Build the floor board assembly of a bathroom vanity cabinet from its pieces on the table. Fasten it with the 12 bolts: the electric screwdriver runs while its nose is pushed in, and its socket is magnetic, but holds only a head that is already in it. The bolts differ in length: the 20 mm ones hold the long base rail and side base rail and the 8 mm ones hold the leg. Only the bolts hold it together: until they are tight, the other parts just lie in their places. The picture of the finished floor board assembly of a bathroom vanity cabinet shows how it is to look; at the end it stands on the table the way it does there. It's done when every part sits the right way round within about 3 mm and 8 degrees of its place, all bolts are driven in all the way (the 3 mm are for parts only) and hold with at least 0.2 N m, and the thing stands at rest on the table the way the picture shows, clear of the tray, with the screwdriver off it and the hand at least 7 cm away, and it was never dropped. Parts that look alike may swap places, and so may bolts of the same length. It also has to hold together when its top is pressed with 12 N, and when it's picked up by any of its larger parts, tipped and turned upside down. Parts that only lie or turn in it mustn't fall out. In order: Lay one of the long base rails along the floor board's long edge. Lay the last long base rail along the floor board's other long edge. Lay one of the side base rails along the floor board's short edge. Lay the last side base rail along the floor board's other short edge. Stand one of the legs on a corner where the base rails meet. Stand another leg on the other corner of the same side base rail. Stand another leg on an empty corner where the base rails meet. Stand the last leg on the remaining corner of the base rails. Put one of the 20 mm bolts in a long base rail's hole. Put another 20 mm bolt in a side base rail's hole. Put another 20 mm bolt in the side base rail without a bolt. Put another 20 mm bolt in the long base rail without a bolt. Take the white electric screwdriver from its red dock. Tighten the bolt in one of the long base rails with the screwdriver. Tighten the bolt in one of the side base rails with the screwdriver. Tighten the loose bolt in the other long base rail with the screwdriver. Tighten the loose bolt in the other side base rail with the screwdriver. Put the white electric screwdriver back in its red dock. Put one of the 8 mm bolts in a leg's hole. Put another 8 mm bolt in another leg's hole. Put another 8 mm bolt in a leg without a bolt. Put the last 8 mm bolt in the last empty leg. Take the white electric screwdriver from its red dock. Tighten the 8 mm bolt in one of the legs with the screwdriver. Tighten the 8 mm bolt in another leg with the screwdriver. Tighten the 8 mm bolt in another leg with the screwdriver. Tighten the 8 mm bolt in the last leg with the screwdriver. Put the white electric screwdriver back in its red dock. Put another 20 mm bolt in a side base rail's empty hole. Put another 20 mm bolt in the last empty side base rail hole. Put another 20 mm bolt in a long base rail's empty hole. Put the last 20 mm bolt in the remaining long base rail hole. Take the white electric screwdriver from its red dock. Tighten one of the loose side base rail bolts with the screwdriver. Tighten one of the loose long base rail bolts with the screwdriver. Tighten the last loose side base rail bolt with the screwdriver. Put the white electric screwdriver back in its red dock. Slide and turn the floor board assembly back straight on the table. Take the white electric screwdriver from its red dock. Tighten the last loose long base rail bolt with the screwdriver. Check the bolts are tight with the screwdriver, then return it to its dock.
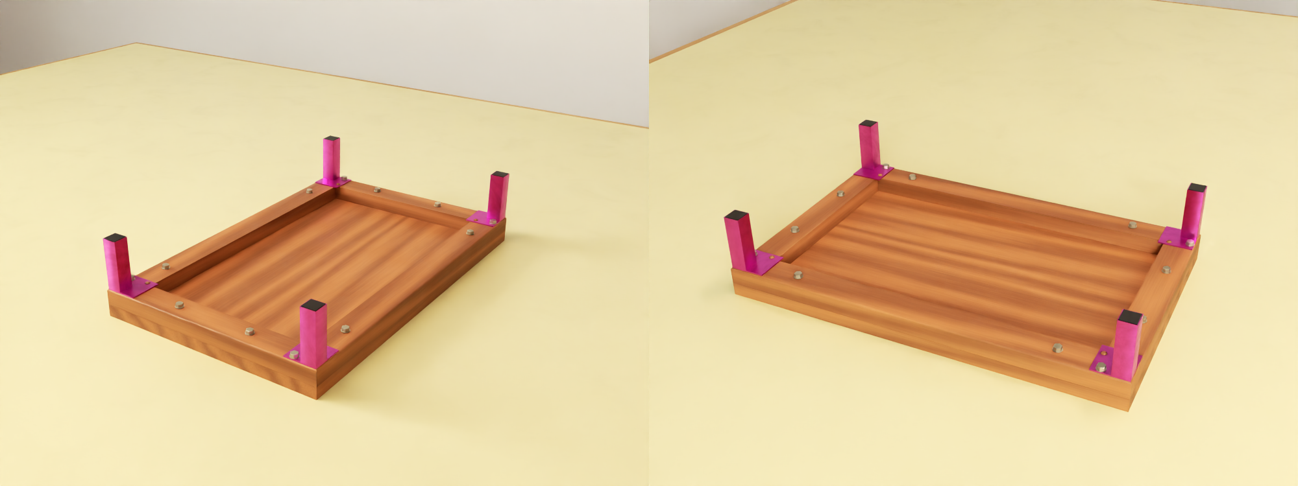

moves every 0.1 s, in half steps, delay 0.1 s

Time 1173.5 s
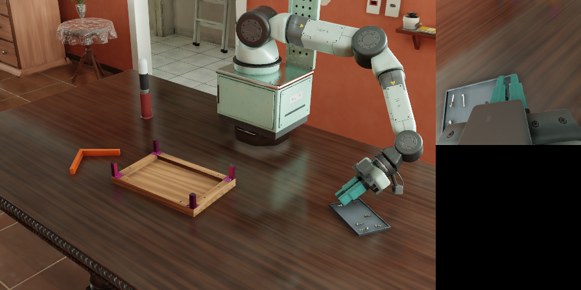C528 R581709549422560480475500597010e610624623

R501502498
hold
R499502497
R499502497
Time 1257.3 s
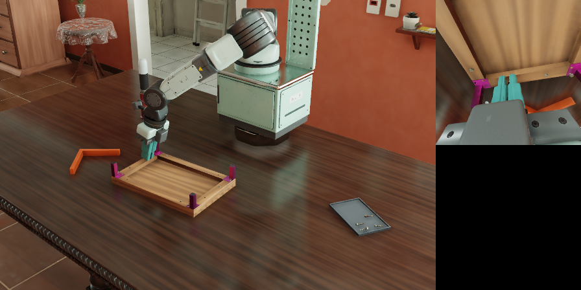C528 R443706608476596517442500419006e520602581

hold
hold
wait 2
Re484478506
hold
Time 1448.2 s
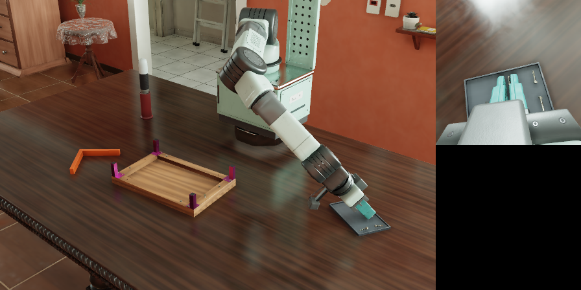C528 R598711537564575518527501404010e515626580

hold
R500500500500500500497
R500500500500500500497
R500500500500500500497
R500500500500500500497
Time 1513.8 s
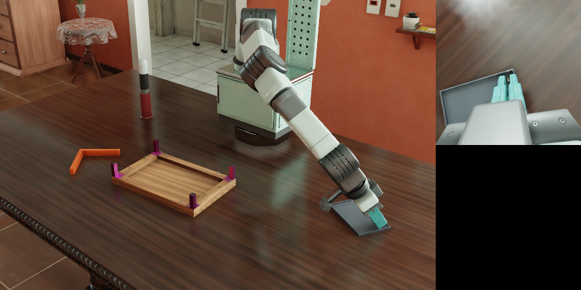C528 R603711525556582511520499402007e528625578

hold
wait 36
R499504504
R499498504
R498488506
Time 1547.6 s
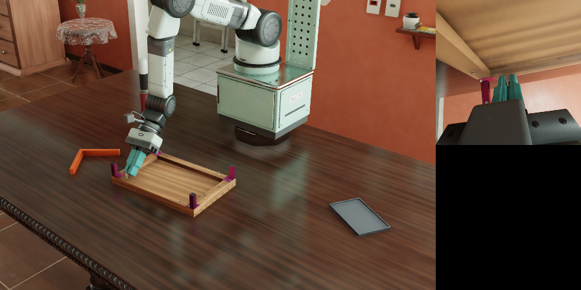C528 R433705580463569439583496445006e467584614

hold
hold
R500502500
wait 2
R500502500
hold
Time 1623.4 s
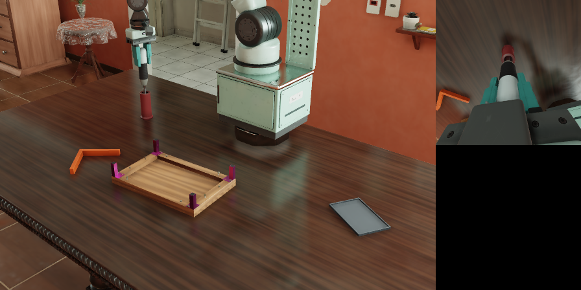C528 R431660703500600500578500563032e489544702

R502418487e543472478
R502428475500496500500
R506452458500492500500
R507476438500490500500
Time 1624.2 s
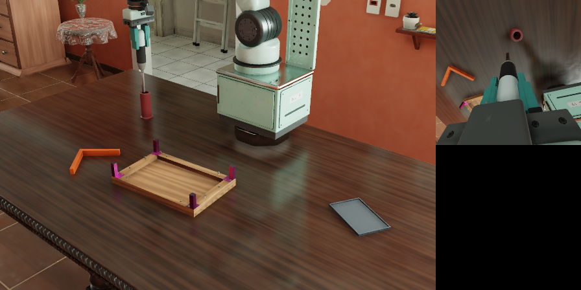C528 R433642684500600500571500571032e499536690

R507520390500482500500
R507518395500482500500e472508477
R507518397500484500500
R509518398500484500500
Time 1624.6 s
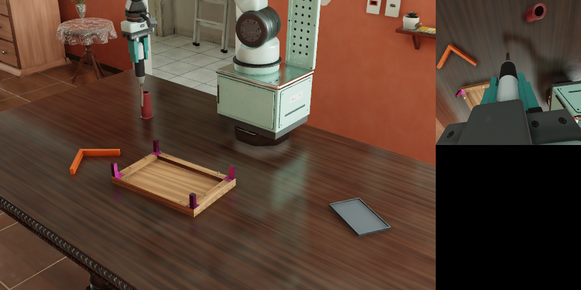C528 R434646662500600501562499579032e494537684

R510518397499484502500
R511520395497482501500
R511522392498482499500
R510524394500484500500e454526458
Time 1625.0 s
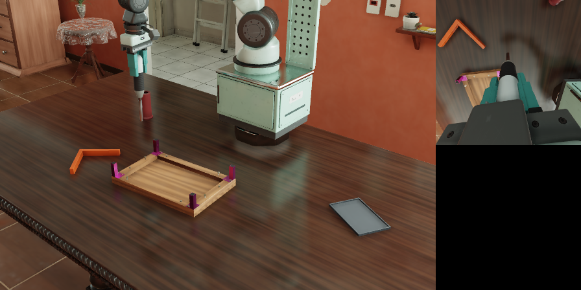C528 R436651641500600500552500586032e487540677

R510524397500484500500
R511524399499484502500
R509526417500486500500
R506526439500488500500
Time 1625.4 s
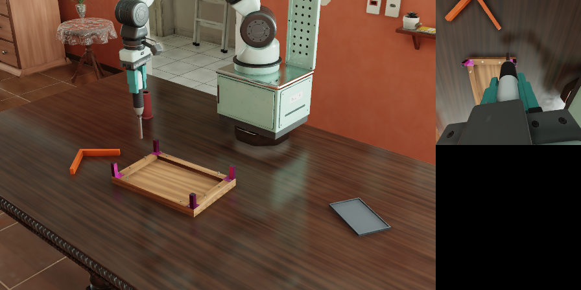C528 R438656619500600501541500591032e478545667

R504526462
R503524481
R502518494
R501512498500498500500
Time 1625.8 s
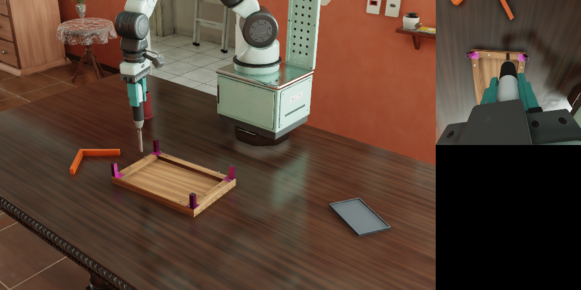C528 R439662610500600501537500593032e473549660

hold
hold
hold
hold
hold
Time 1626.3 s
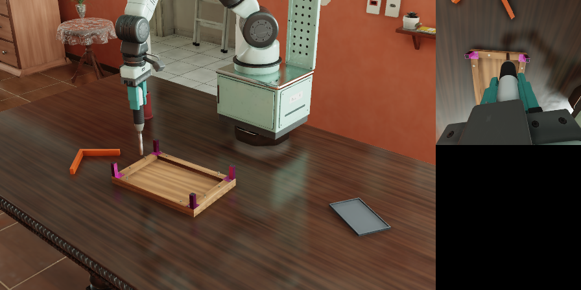C528 R439664610500600501536500593032e472550660

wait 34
R503498499
R506498499
R509498497
R513498494
R513498494
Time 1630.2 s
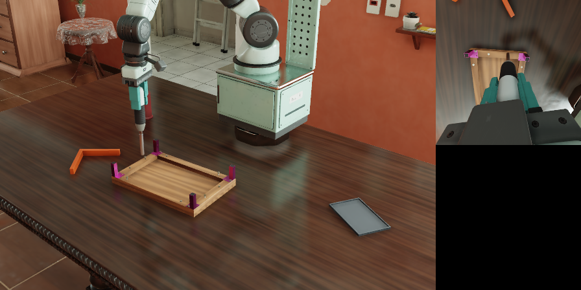C528 R441664609500600501536500593032e473550659

R509498497
R504498498
hold
hold
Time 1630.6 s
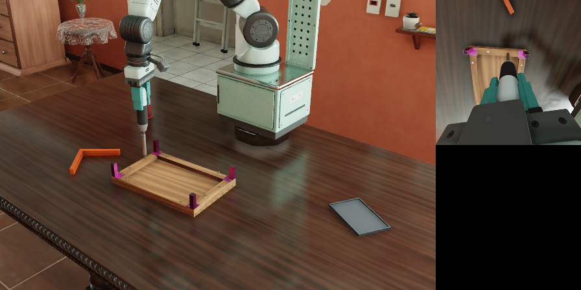C528 R442664608500600501536500593032e473549659

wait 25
R500500500
R500504500
R500506500
R500506500
R500506500
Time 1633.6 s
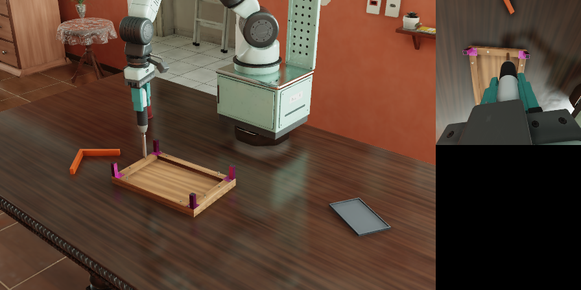C528 R442665608500600501536500593032e473550658

R500506500
R500506500
R500506500
hold
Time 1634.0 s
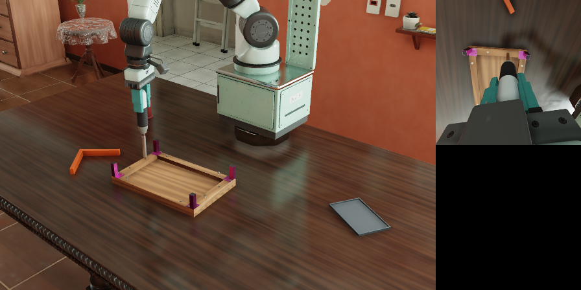C528 R442665608500600501536499593032e472550658

R502506501
R500506500
R499504502
R499506502
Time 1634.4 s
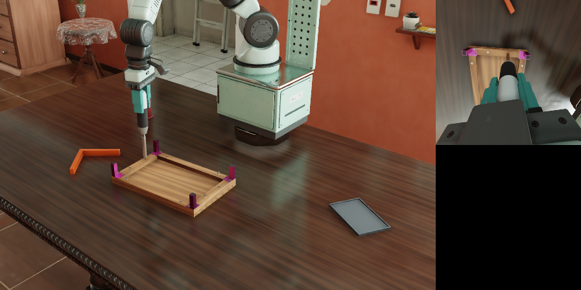C528 R442666608499600501536500593032e472550658

hold
R500506500
R500506500
hold
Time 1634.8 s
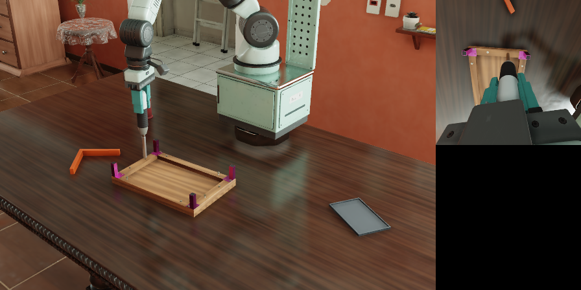C528 R442666608500600500536500593032e472551658

R502506501
hold
R500508500
hold
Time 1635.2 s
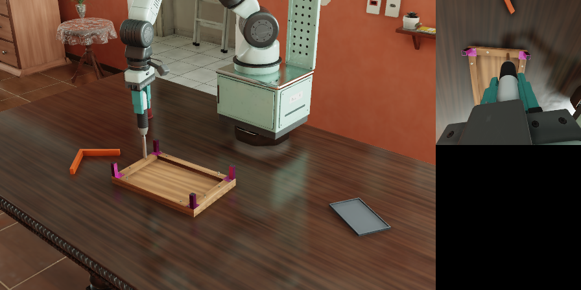C528 R442666608499600501536500593032e472550658

R499506502
hold
hold
R502508501
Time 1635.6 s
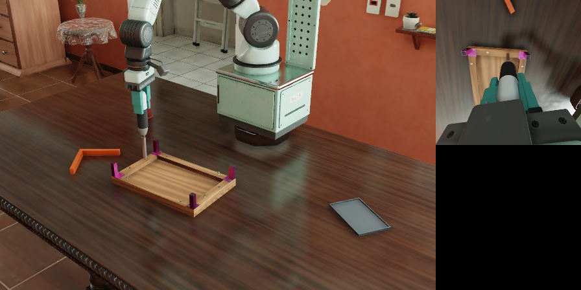C528 R442667608500600501536500593032e472551658

hold
hold
hold
hold
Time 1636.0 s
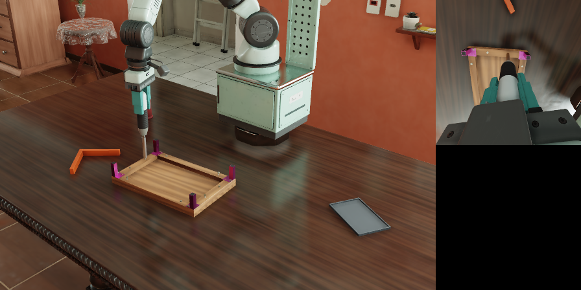C528 R442667608500600501535500593032e472551657

hold
R500508500
hold
hold
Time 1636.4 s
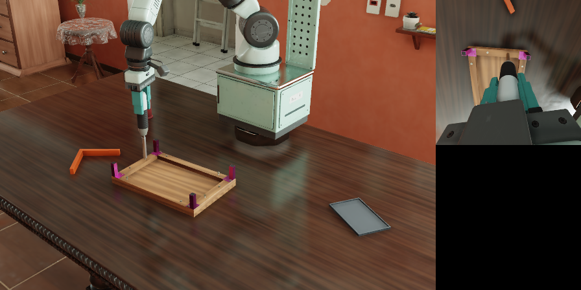C528 R442667608500600501535500593032e472551657

hold
hold
hold
hold
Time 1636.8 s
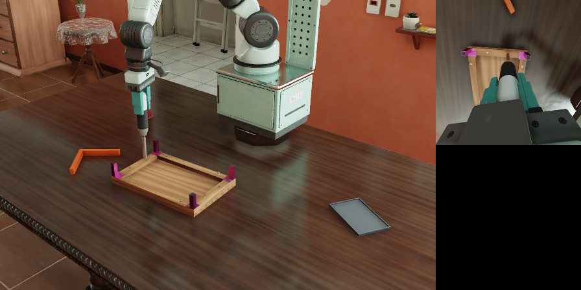C528 R442667608500600501535499593032e472551657

R499508502
hold
hold
R502506501
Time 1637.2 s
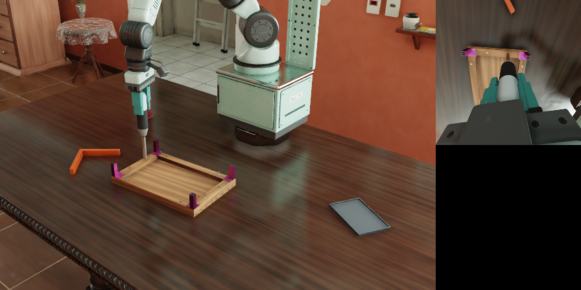C528 R442667608500600501535499593032e471551657

hold
R502508501
hold
hold
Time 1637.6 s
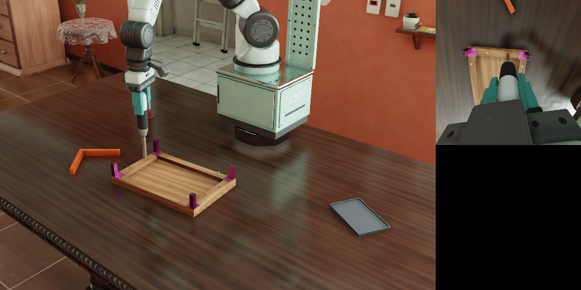C528 R442667608500600501535500593032e472551657

hold
hold
hold
hold
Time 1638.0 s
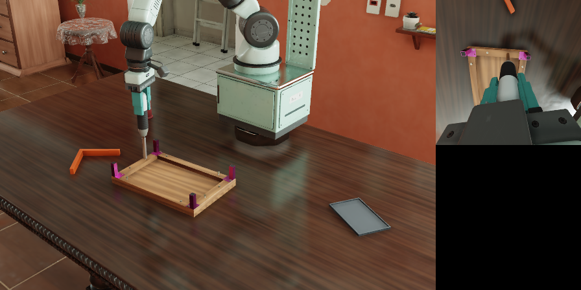C528 R442667608500600501535500593032e472551657

R500508500
hold
hold
hold
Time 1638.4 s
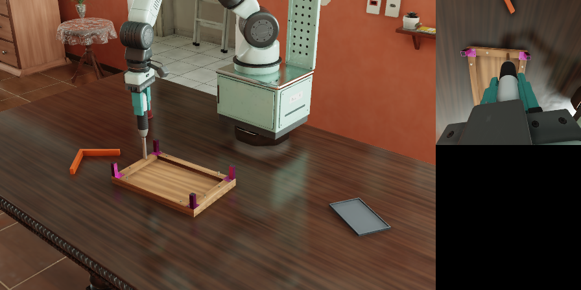C528 R442668608500600501535499593032e471551657

hold
R501508503
hold
hold
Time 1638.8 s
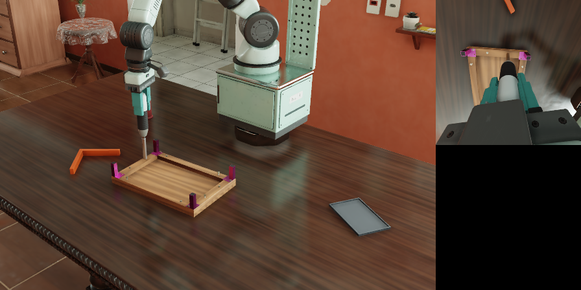C528 R442668608500600501535499593032e471551657

hold
hold
hold
R500508500
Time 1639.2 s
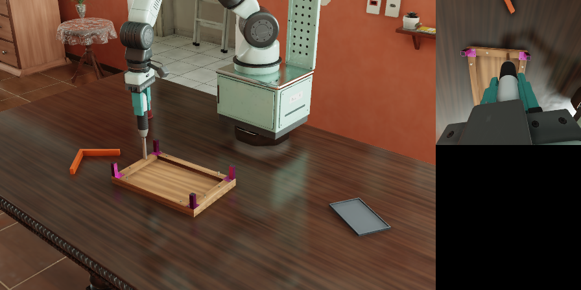C528 R442668608500600500535500593032e471551657

hold
hold
hold
hold
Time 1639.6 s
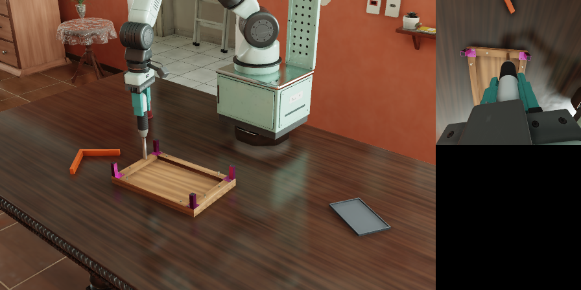C528 R442668608500600501536499593032e471551657

hold
hold
R502508501
hold
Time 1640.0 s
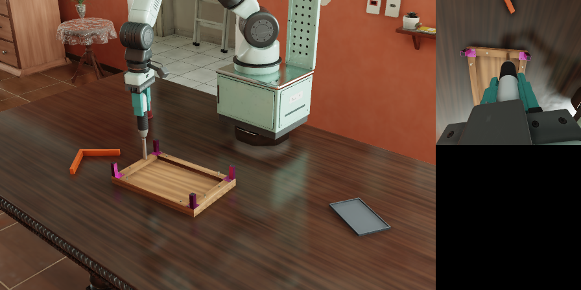C528 R442668608500600501536499593032e471551657

hold
hold
hold
hold
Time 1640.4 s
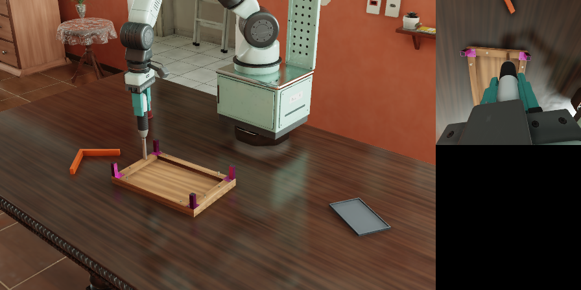C528 R442668608499600501535500594032e471551657

hold
R500504500500498500500
R500500500500492500500
R499470502500490500500
R496426502500492500500
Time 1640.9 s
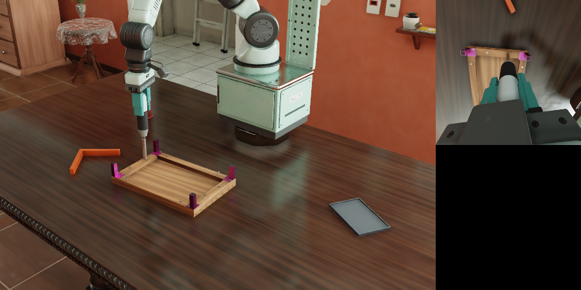C528 R442668608500600501533499594032e471551657

R497414501500494500500
R500438500
R502470501
R500488500
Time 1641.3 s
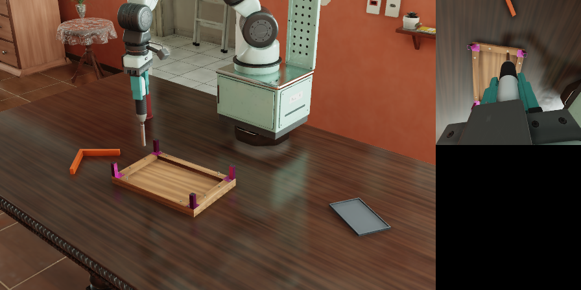C528 R442654609500600501529499596032e478545661

hold
hold
hold
hold
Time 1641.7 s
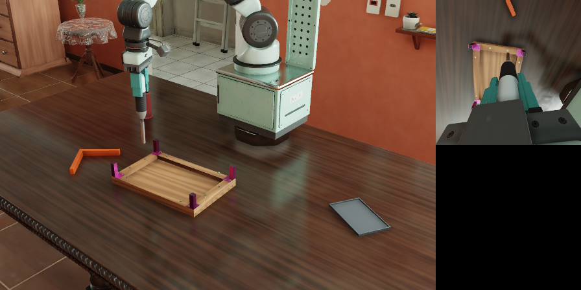C528 R442653609500600501529499596032e479545661

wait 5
R497502491
R491506480499502497500
R486510467501504496500e467528485
R480514454501504496500
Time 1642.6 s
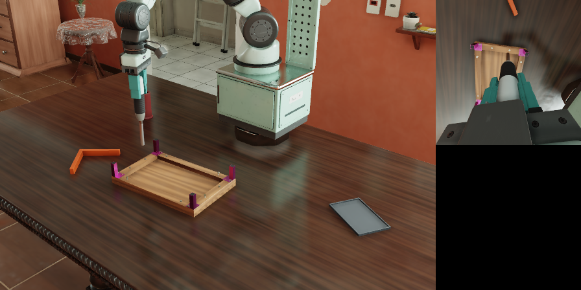C528 R441654606501600501530499595032e477546660

R474516438501502496500
R469514427499502497500
R471510424498500499500
R474508423498498503500
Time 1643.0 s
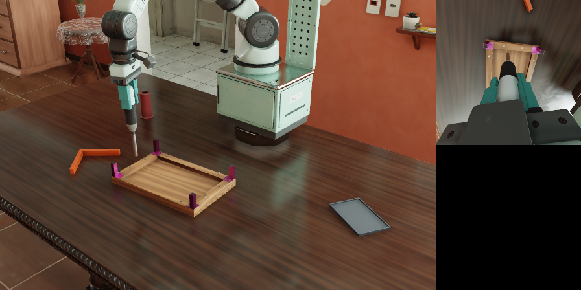C528 R435657593504600501532498595032e469555653

R477508433498496506500
R485510447498496506500
R490514465
R495518482
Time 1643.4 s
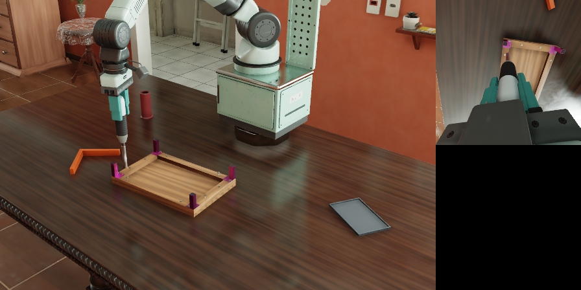C528 R431660580501600500529499596032e465562643

R498516492
R499510497
R500504500
hold
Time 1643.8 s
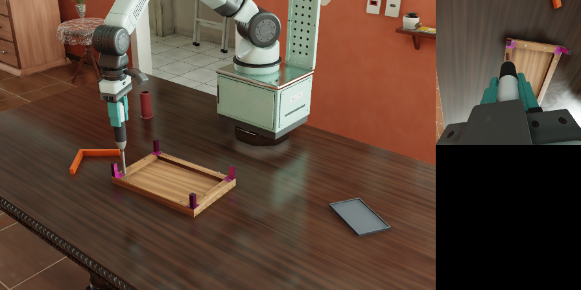C528 R430663578500600500529500596032e464564641

hold
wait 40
R504498498
R509500497e498500503
R510500495
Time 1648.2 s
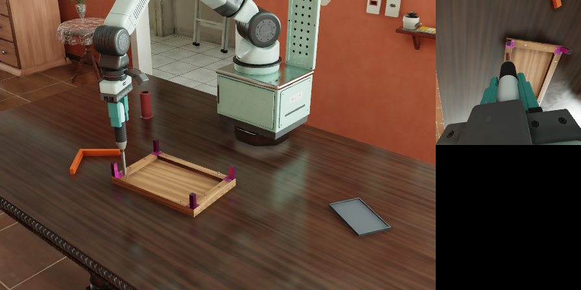C528 R431663578500600500529500596032e464564641

R509500497
hold
hold
hold
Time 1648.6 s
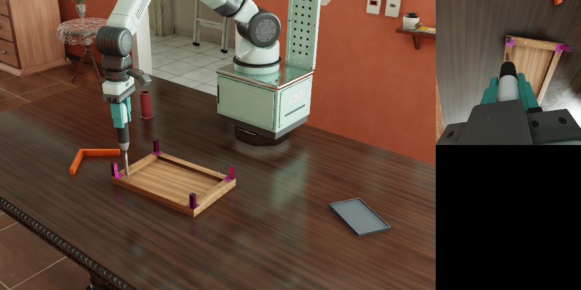C528 R433663578501600500529500596032e464564641

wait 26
R500502500
R500506500
R500506500
R500504500
R500506500
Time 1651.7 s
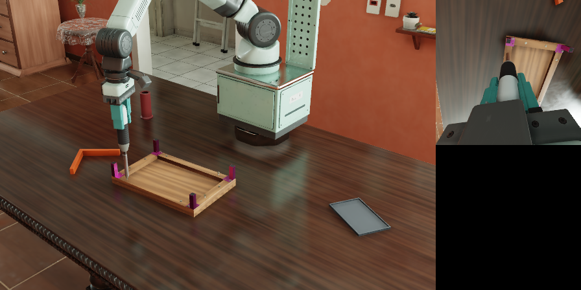C528 R433665578501600500529500596032e464565640

R500506500
R500506500
R502508501
R502508501
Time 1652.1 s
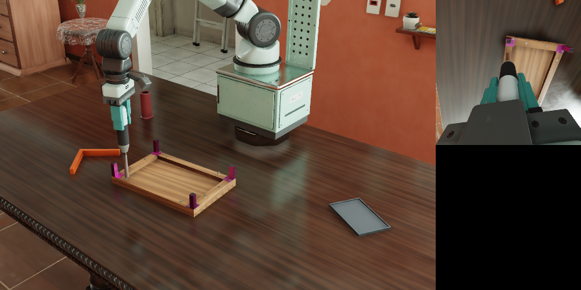C528 R432665578501600500529500596032e464565640

R502508501
R500508500
hold
R500506500
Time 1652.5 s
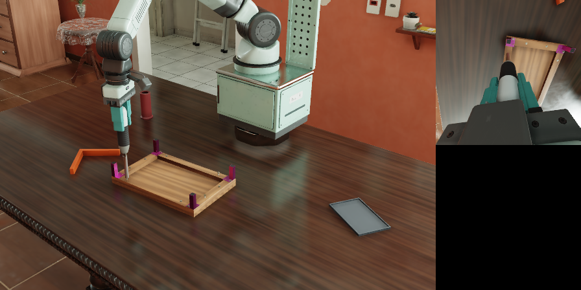C528 R432666578500600500529500596032e464565640

R502508501
hold
R502508501
R500508500
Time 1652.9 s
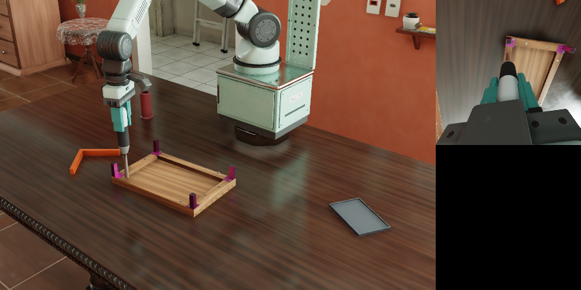C528 R433666578500600500529500596032e463566640

hold
R500508500
R502510501
hold
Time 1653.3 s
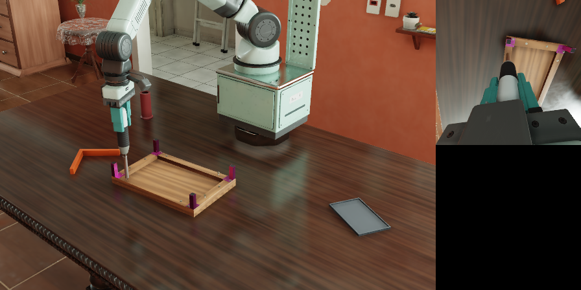C528 R432666578501600500529500596032e463566640

hold
hold
hold
R502510501
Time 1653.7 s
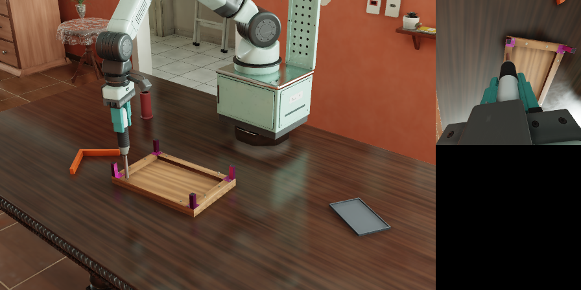C528 R432667578500600500529500596032e463566640

hold
hold
hold
R500510500
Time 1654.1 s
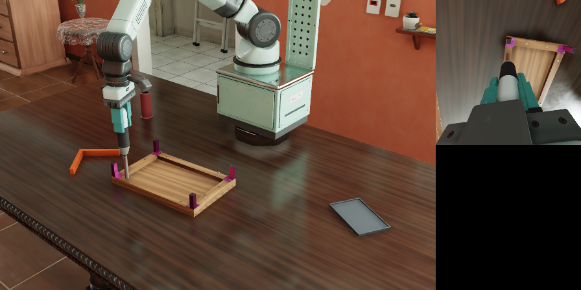C528 R433667578500600500529500596032e463566640

hold
hold
hold
hold
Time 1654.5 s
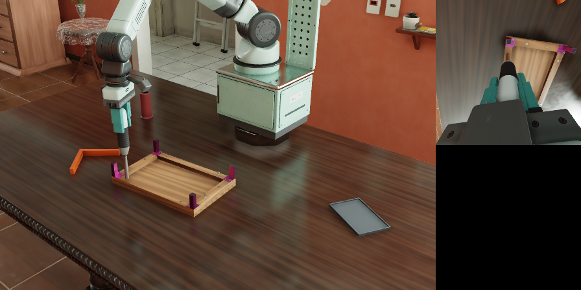C528 R432667578501600500529499596032e463566639

R502510501
hold
hold
hold
